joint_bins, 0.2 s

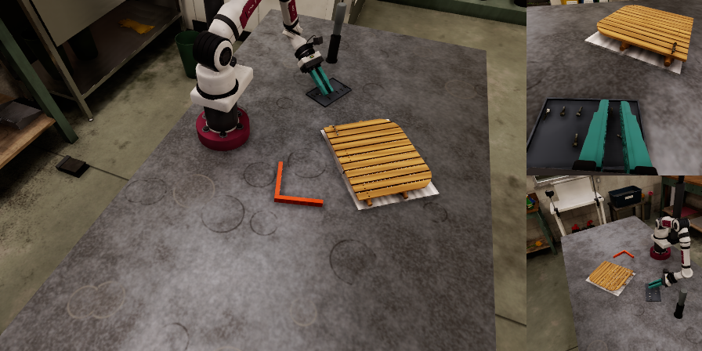R joints -78 61 96 -83 79 -46, 264 297 31, 73 -43 -54, -51 -86 0, 15. Camera 403 -648 745, -23 56 -79, 93 38 0

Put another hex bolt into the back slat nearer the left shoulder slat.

128 129 125 129 130 126 70
